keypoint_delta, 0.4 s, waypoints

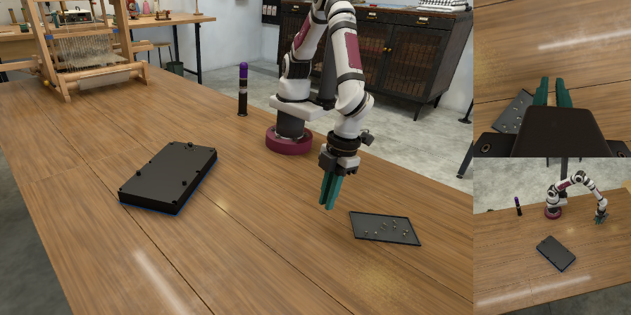R 217 456 556, -7 100 -4, -44 1 90, 11. Camera 538, 1 52 86, 100 -1 0

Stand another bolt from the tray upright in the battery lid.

R585524488517500502494500483
